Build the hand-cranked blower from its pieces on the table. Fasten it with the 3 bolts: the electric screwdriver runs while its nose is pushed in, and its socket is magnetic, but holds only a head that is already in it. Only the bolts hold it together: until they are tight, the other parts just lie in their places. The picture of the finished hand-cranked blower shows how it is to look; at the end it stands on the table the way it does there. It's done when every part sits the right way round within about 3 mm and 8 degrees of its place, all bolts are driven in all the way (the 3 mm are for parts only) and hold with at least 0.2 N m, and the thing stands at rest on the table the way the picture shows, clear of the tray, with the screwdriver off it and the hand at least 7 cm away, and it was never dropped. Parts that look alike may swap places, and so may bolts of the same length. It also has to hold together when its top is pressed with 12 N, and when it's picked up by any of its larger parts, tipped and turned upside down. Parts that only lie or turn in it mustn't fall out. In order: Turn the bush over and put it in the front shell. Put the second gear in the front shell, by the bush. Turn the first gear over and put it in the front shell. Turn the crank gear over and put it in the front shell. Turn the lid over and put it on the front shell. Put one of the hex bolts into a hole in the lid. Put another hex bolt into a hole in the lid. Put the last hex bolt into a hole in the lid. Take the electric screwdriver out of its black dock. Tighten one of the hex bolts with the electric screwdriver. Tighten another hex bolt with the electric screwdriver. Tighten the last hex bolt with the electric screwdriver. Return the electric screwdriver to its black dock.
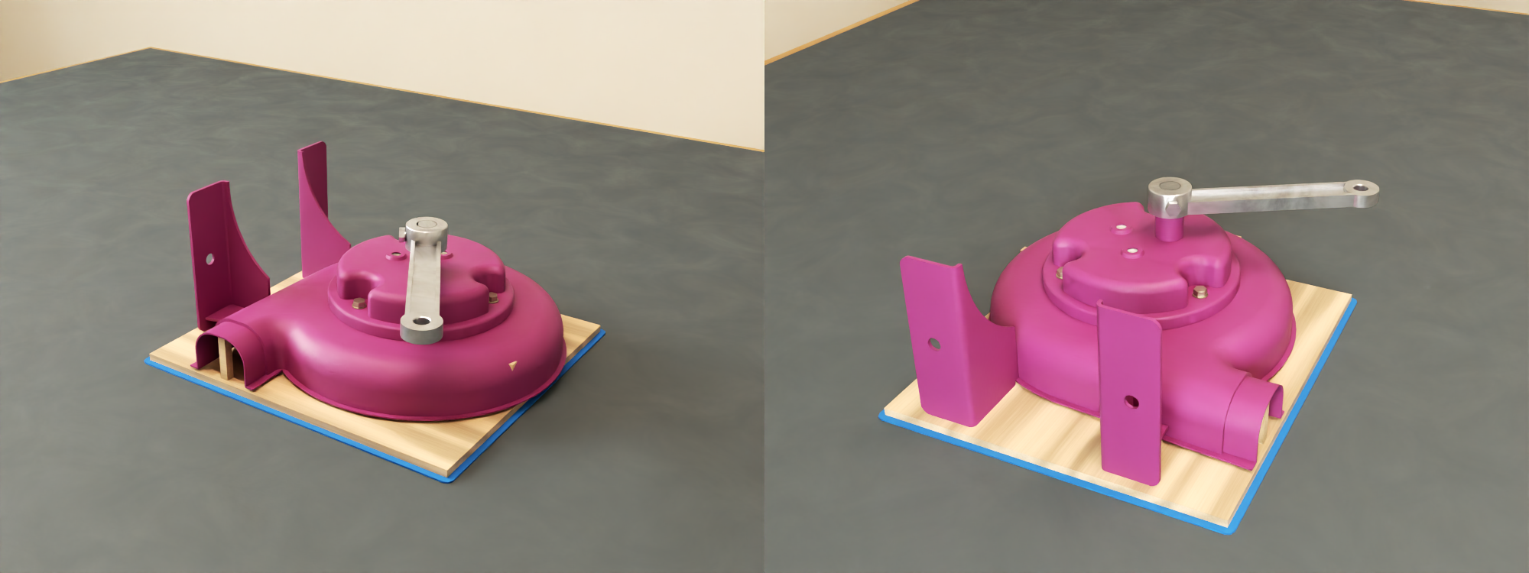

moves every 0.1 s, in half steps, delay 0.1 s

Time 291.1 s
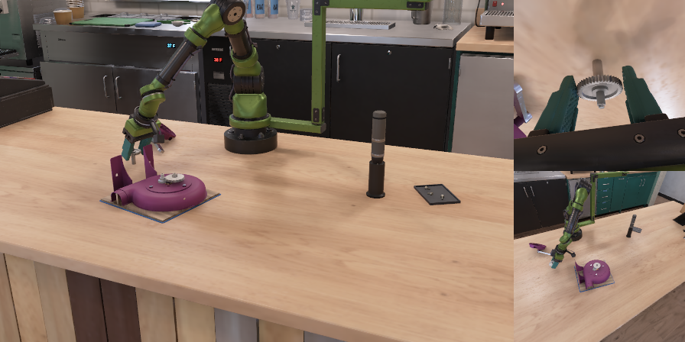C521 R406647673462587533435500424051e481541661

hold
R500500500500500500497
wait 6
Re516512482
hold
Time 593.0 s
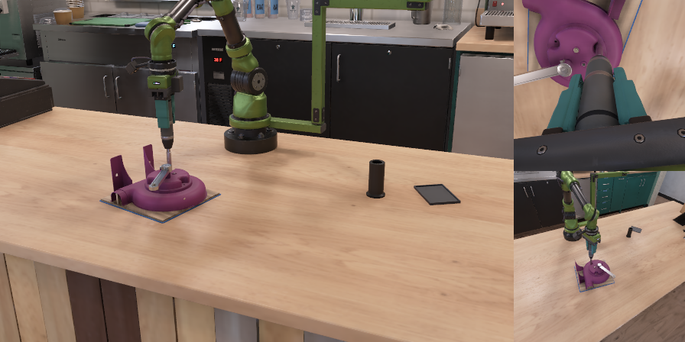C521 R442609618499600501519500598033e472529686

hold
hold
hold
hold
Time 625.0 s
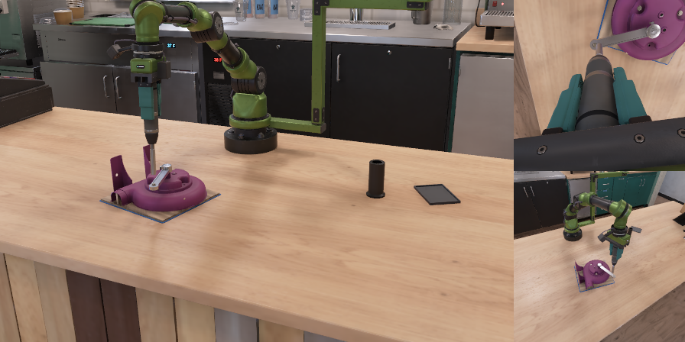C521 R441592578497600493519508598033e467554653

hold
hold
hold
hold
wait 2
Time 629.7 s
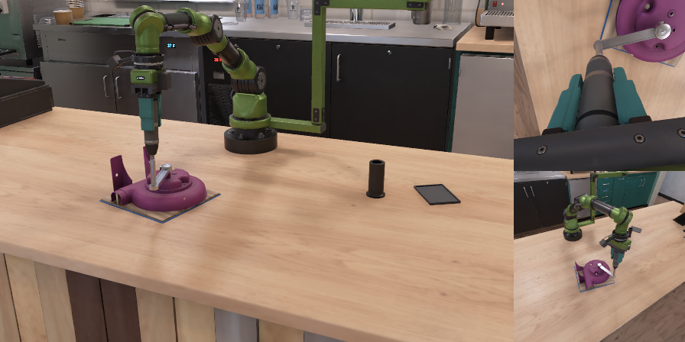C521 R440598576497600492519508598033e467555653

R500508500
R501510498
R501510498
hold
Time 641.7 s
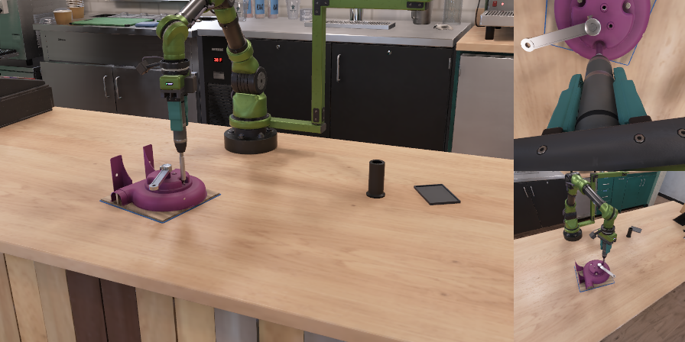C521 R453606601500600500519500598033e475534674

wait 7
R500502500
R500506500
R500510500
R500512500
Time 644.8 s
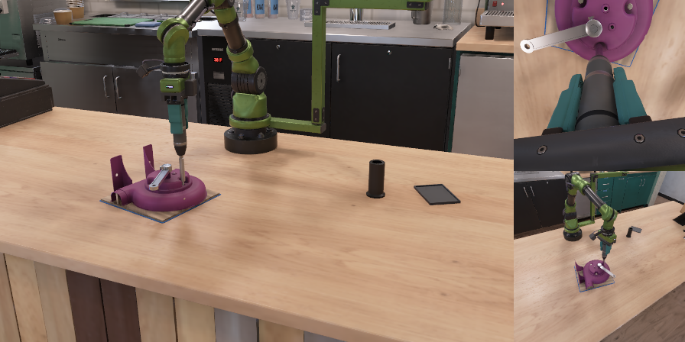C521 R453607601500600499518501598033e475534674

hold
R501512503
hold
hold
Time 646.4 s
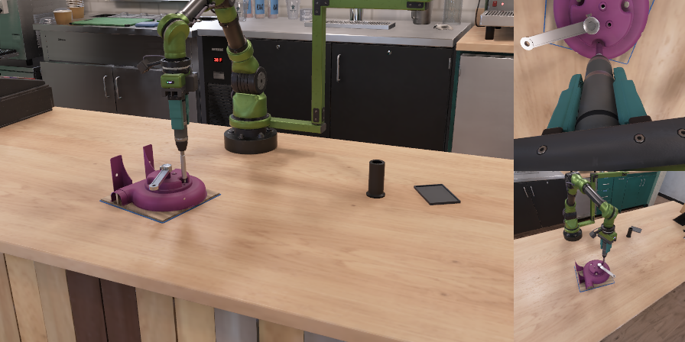C521 R453604601500600500519500598033e475534674

hold
hold
hold
hold
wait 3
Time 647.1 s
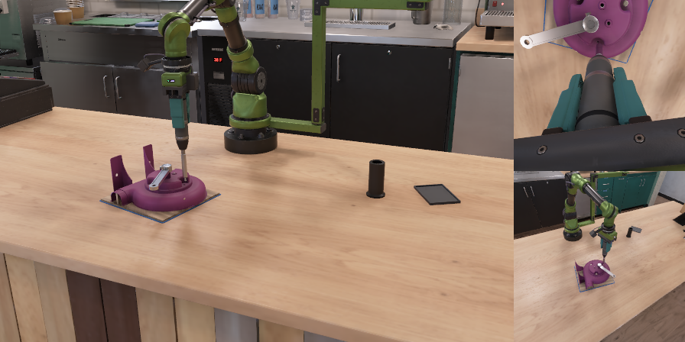C521 R454604601500600500519500598033e475533675

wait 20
R498502499
R496504499
R494506498
R494504498
R496502499
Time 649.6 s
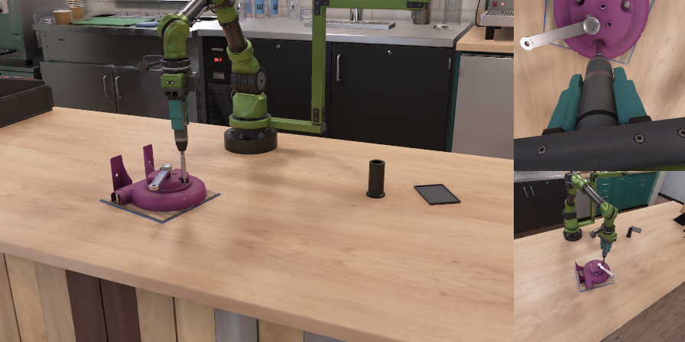C521 R453605601500600500519500598033e475534674

hold
hold
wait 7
R500502500
R500506500
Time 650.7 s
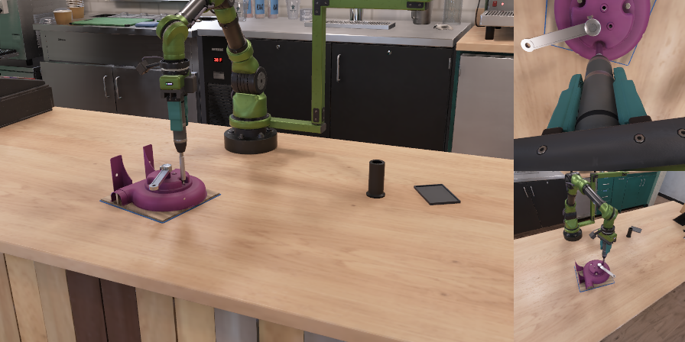C521 R453606601500600500519500598033e475534674

R500508500
R500506500
R500508500
hold
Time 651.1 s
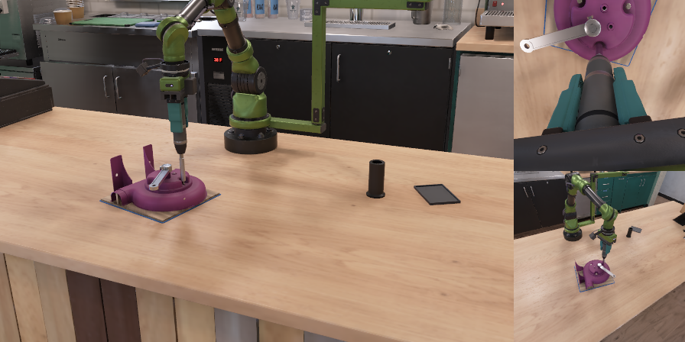C521 R453607601500600500519500598033e475534674

R500508500
hold
R500508500
R501508503
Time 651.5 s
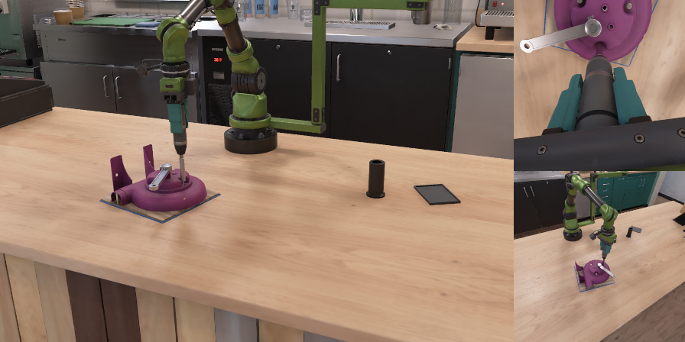C521 R453607601500600500519500598033e475534674

R501508503
hold
hold
R501510503
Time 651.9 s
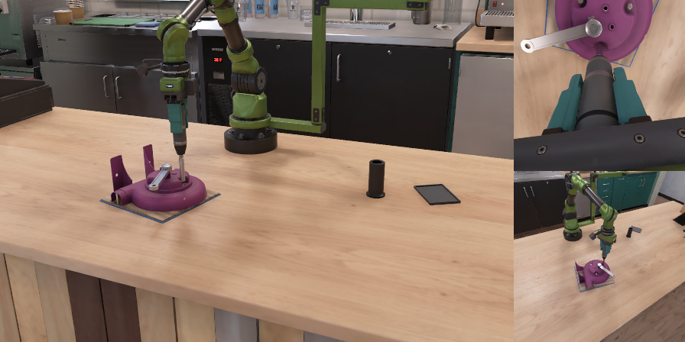C521 R453607601500600499518501598033e475534674

hold
hold
R502508501
hold
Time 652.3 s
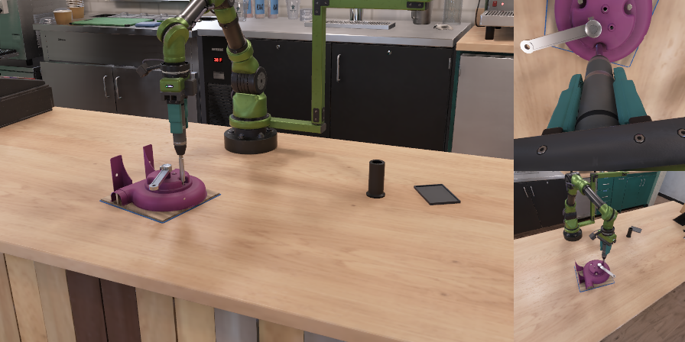C521 R453607601500600499519501598033e475534674

R502510501
hold
hold
R501510503
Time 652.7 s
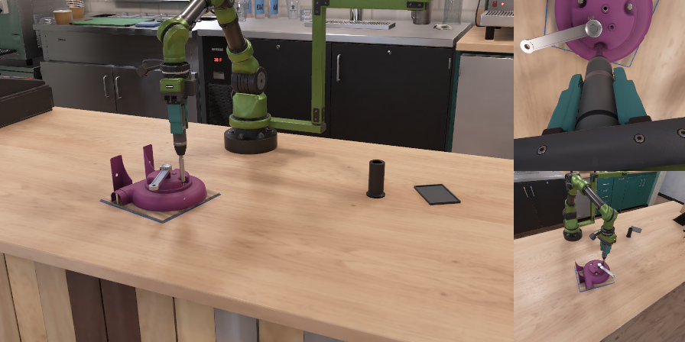C521 R453607601500600499518501598033e475534674

hold
hold
hold
R502512501
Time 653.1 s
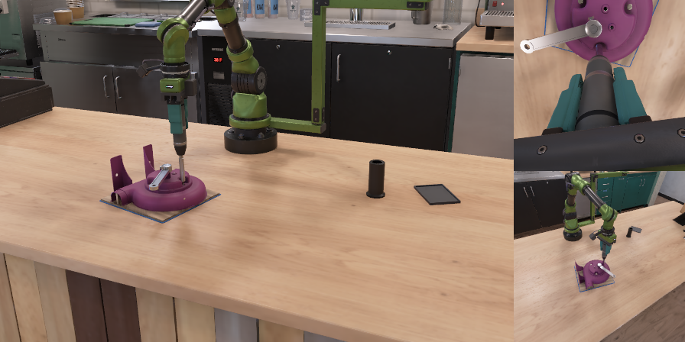C521 R453607601500600499518501598033e475534674

hold
hold
hold
Re489504501
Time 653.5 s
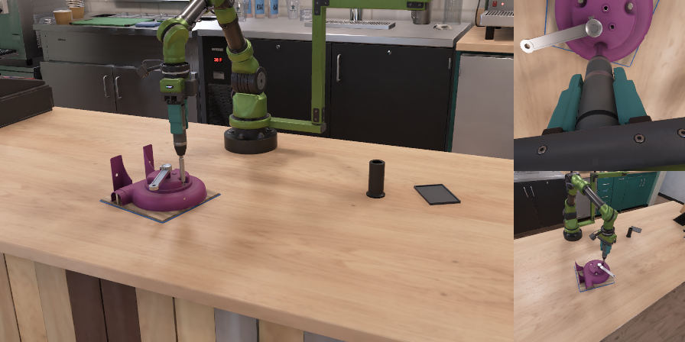C521 R453607600500600499518501598033e475534674

R501508503
R501502504
R501496503
R501494503
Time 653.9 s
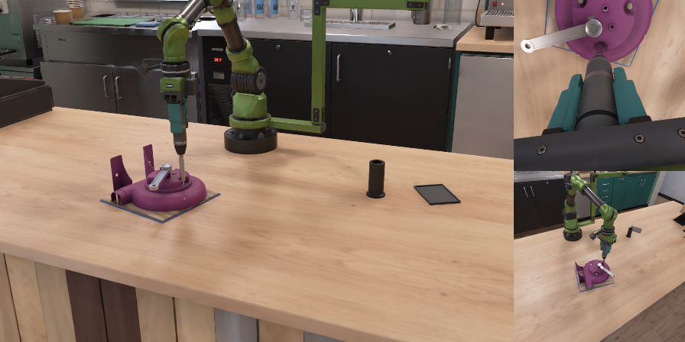C521 R453607601500600499519501598033e474534674

R502494501
R504488501
R504486501
R504486501
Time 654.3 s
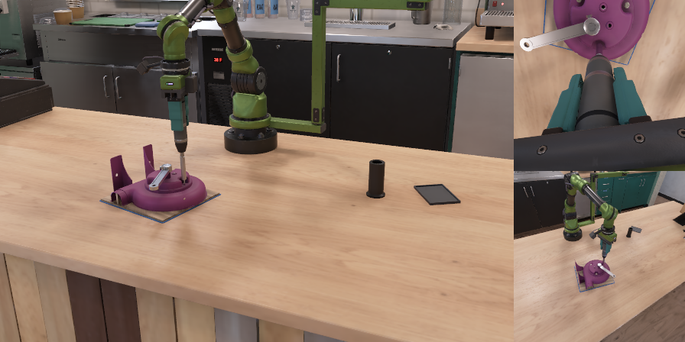C521 R453605601500600500519500598033e474534674

R504490501
hold
R502496501
hold
hold
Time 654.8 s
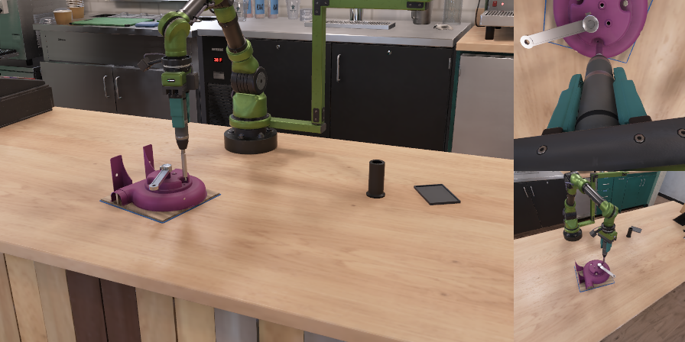C521 R454604601500600500519500598033e474534675

hold
hold
hold
hold
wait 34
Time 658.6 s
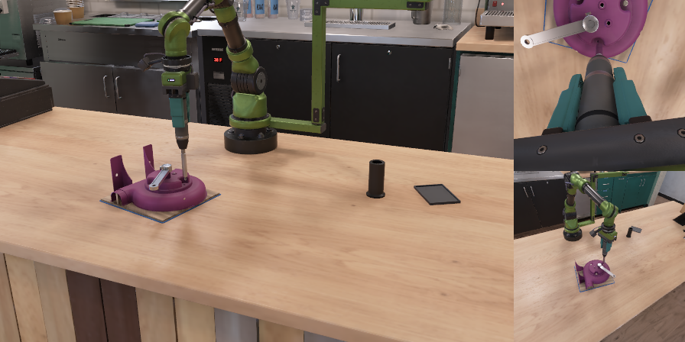C521 R454604601500600500519500598033e474534675

hold
hold
hold
hold
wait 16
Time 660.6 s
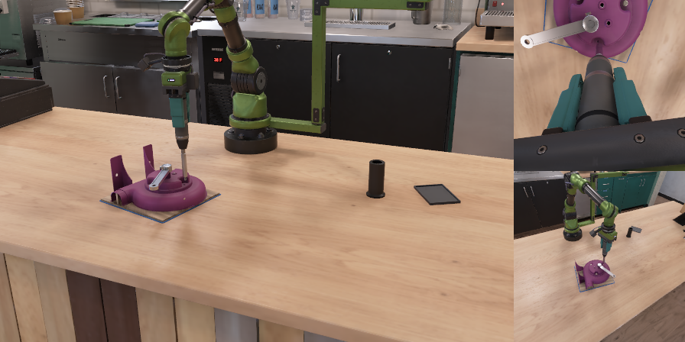C521 R454604601500600500519500598033e474534675

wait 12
R498502499
R496504499
R494508498
R494508498
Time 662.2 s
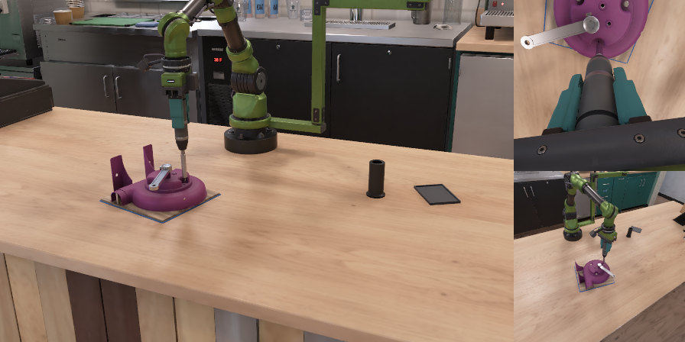C521 R454604601500600500519500598033e474534675

hold
R498500499
hold
R500498500
hold
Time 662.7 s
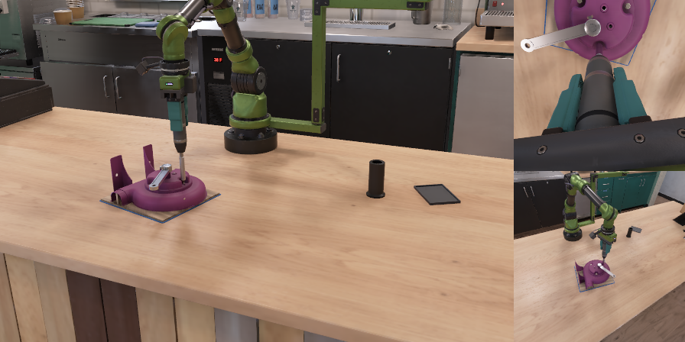C521 R453606601500600500519500598033e474534674

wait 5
R500500500
R500504500
R500506500
R500506500
R500508500
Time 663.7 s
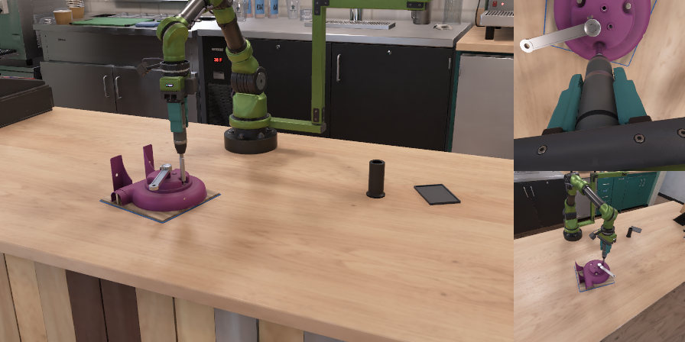C521 R453606601500600500519500598033e474534674

hold
R500508500
hold
hold
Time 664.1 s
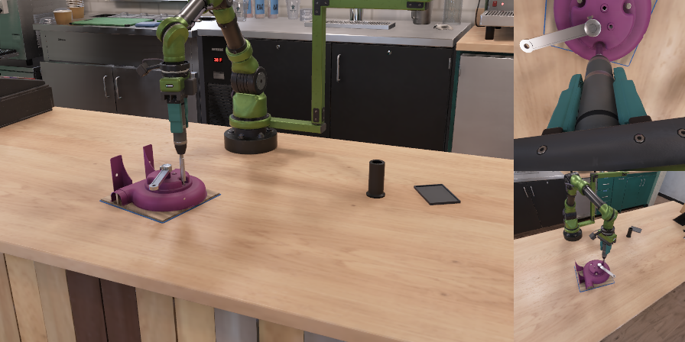C521 R453607601500600500519500598033e473534674

R499508502
hold
R501508503
R502510501
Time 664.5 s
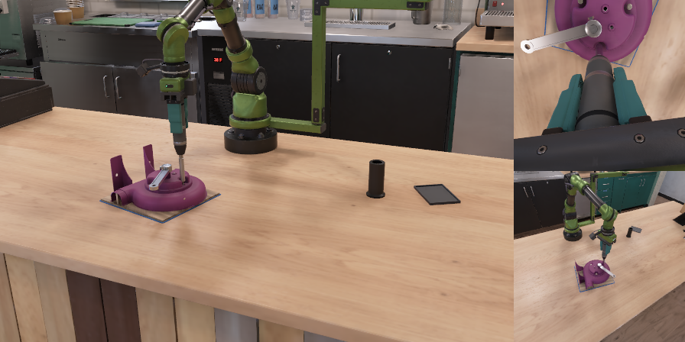C521 R453607601500600499519501598033e473534674

hold
R502508501
hold
hold
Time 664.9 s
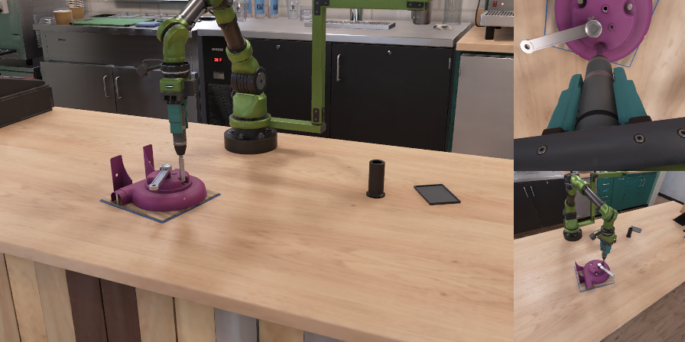C521 R453607601500600500519500598033e473534674

hold
hold
R501510503
hold
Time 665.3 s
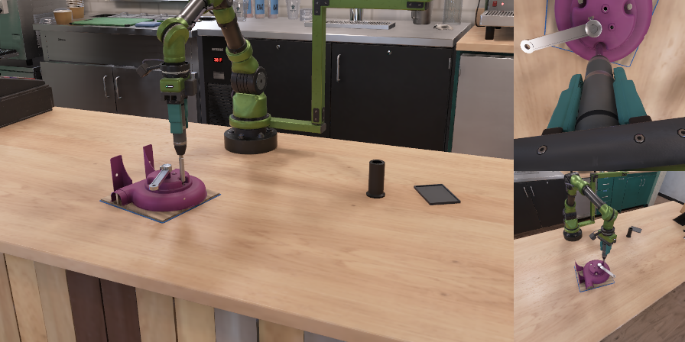C521 R453607601500600500519500598033e474534674

hold
hold
R502510501
hold
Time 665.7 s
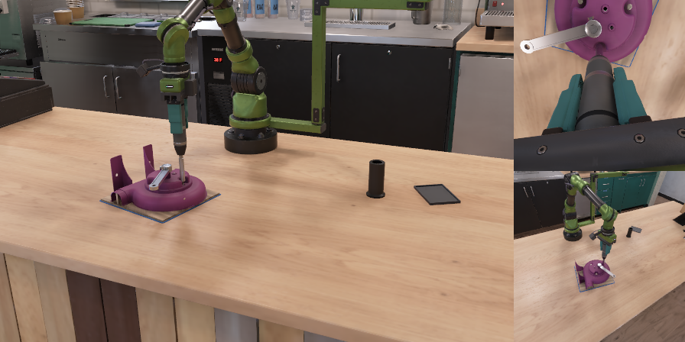C521 R453607601500600499519501598033e474534674

hold
R501510503
hold
hold
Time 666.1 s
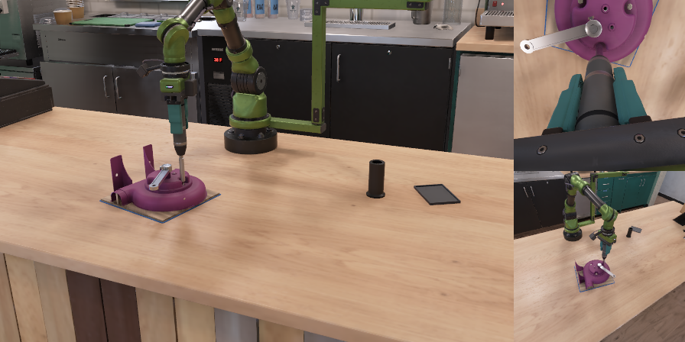C521 R453607601500600499519501598033e474534674

hold
hold
R502504501
R502498501
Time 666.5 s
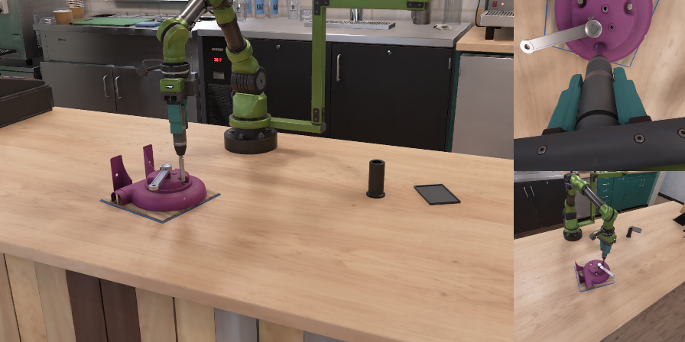C521 R453607601500600499519501598033e473534674

R501496503
R501492503
R504490501
R504486499
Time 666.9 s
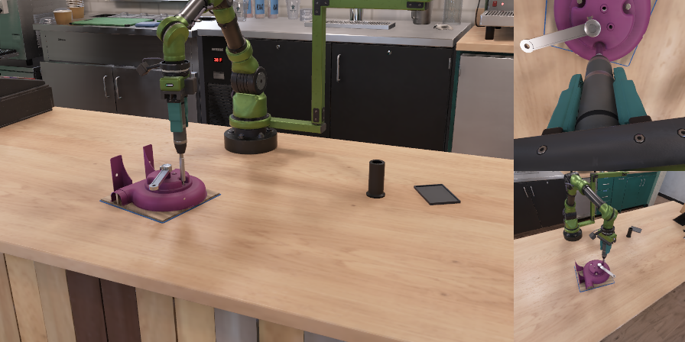C521 R453606601500600500519500598033e474534674

R504486499
R504488501
R504492501
hold
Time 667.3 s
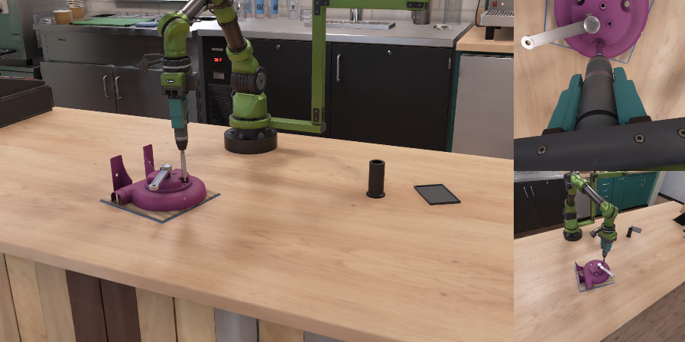C521 R454604601500600500519500598033e474534675

hold
hold
hold
hold
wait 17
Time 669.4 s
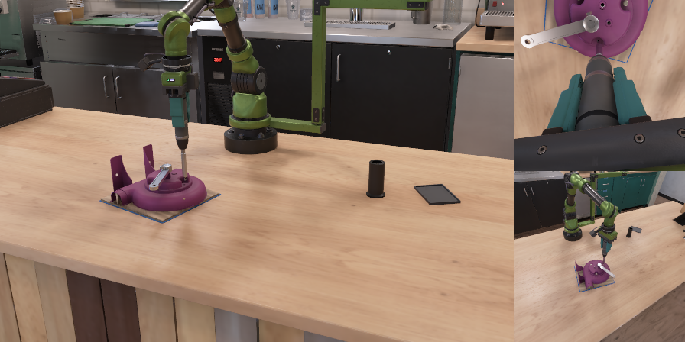C521 R454604601500600500519500598033e474534675

hold
hold
hold
hold
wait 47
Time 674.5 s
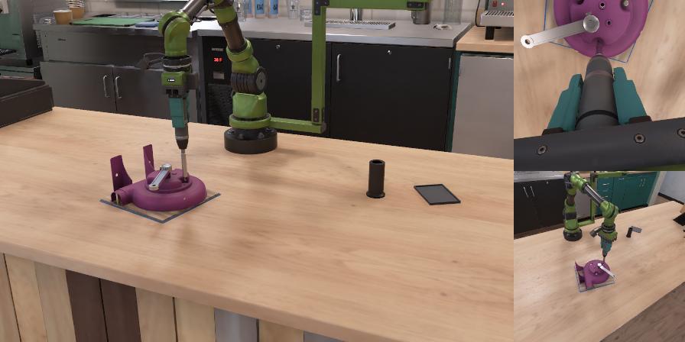C521 R454604601500600500519500598033e474534675

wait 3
R498502499
R496506499
R494510500
R496508501
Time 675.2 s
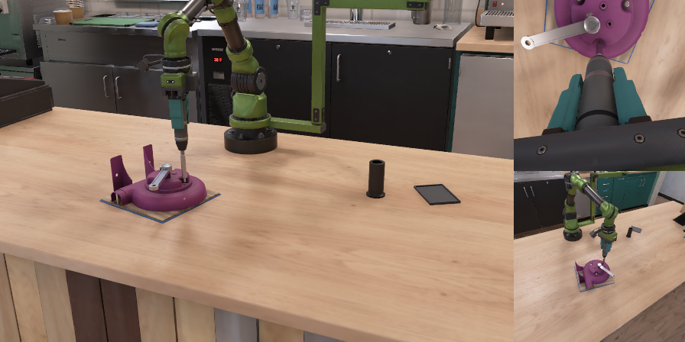C521 R453605601500600500519500598033e474534675

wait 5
R498498499
hold
hold
hold
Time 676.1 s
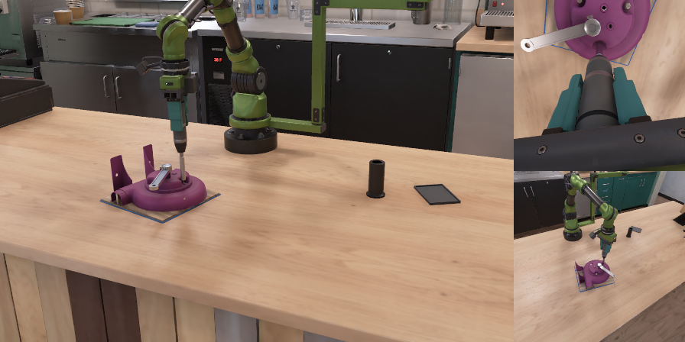C521 R453606601500600500519500598033e474534674

hold
R502502501
R502506501
R500506500
R500506500
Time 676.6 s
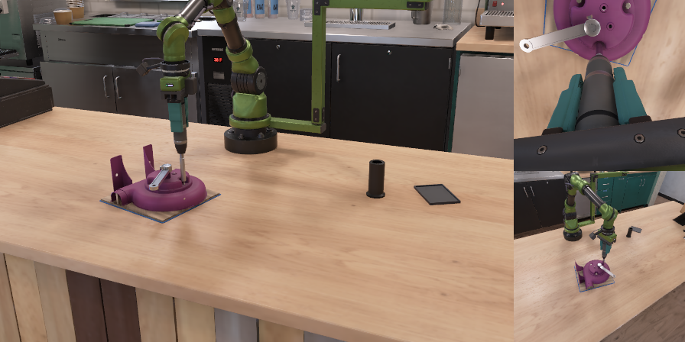C521 R453607601500600500519500598033e474534674

R500506500
R500506500
R500506500
R500506500
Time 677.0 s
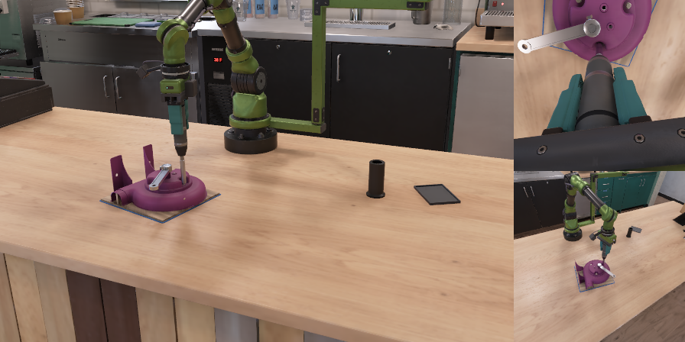C521 R453608601501600500519500598033e473534674

R500508500
hold
R500508500
hold
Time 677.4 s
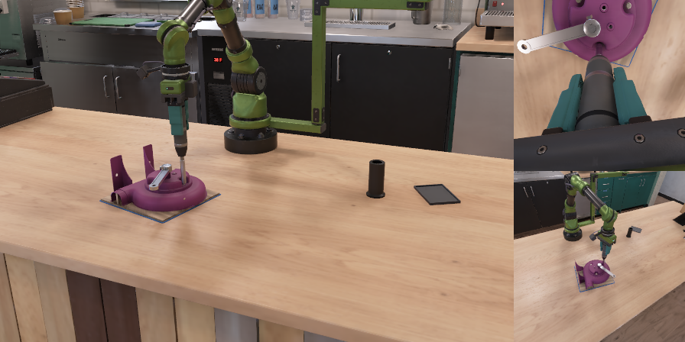C521 R453608601501600500519500598033e473534674

hold
hold
hold
hold
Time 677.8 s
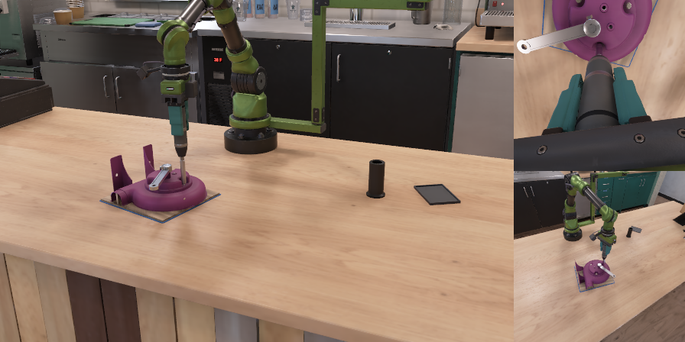C521 R453608601500600500519500598033e473534674

hold
hold
R499508502
R497510501
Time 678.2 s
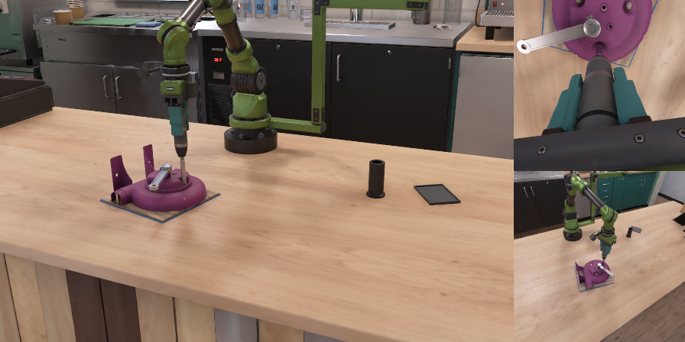C521 R453608601500600500519500598033e473535674

hold
hold
hold
R500508500
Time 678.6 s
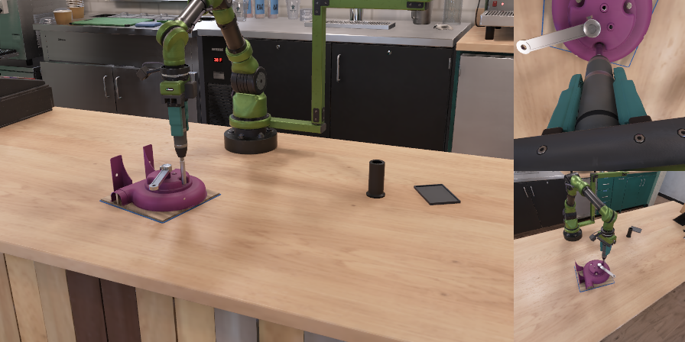C521 R453609601501600500519500598033e473535674

R500508500
R500510500
hold
hold
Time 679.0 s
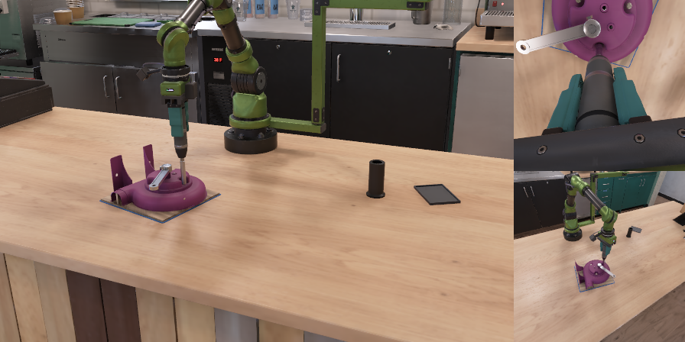C521 R453609601501600500518500598033e473535674

hold
R499510502
hold
hold
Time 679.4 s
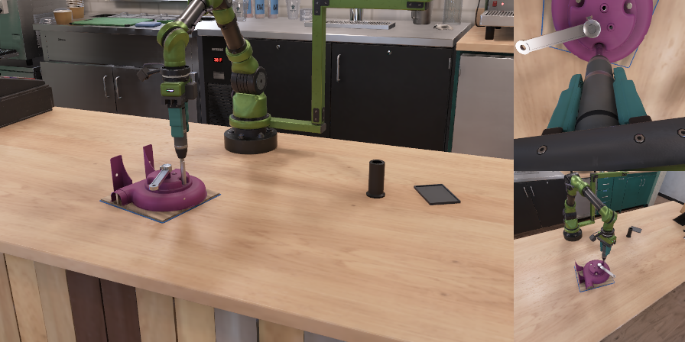C521 R453609601500600500518500598033e473535674

hold
R500510500
hold
hold
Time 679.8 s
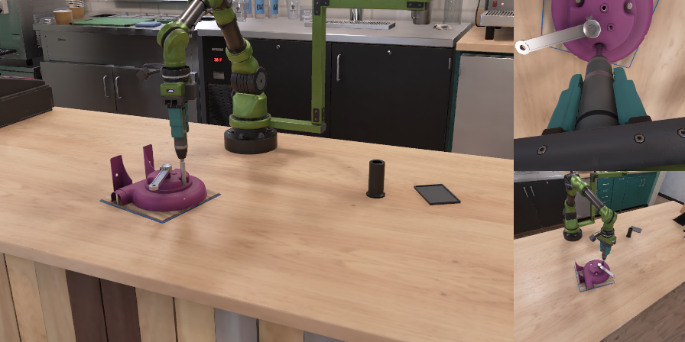C521 R453610601500600500518500598033e473535674

hold
hold
hold
hold
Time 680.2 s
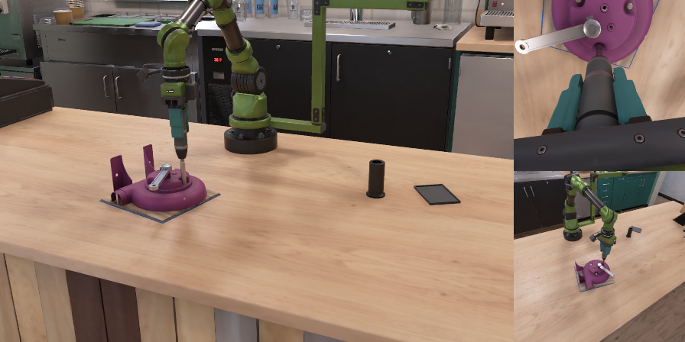C521 R453610601500600500518500598033e473535673

hold
hold
hold
hold
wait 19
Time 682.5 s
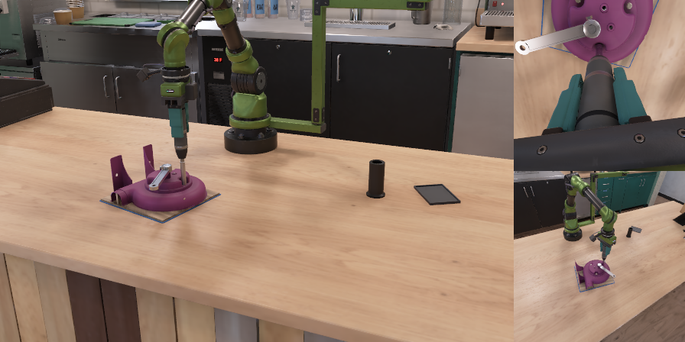C521 R453610601500600500519500598033e473535674

hold
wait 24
R500506500
R500500500
R500490500
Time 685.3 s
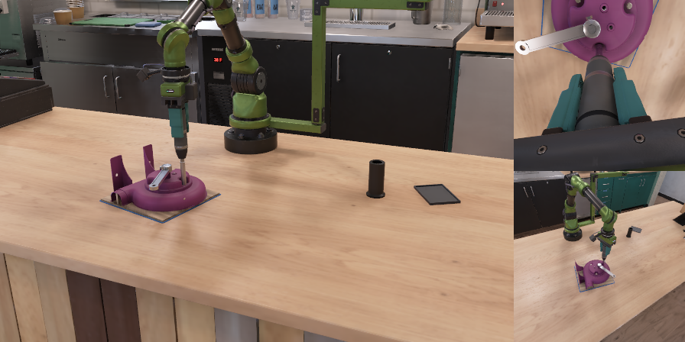C521 R453610601500600500519500598033e473535674

R498480499
R501468498
R505456497
R523458495
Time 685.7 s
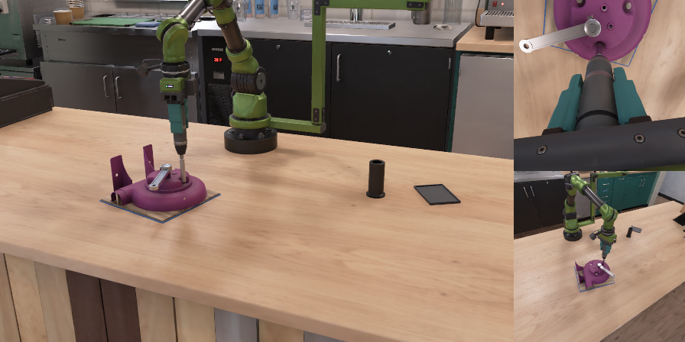C521 R453606601500600500519500598033e474534674

R540464492
R567470488
R589470484
R600476483
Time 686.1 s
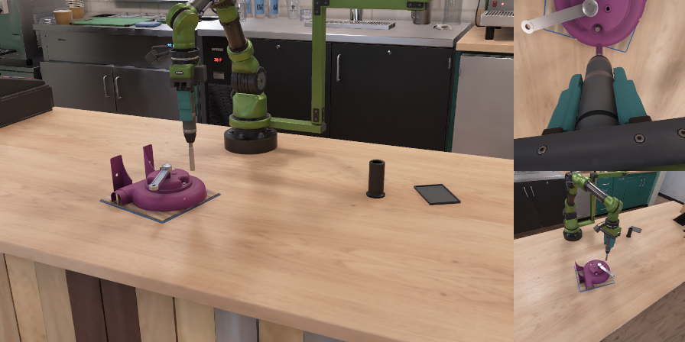C521 R461598599500600500519500598033e477533675

R602484484
R605486487
R605486491
R607488494
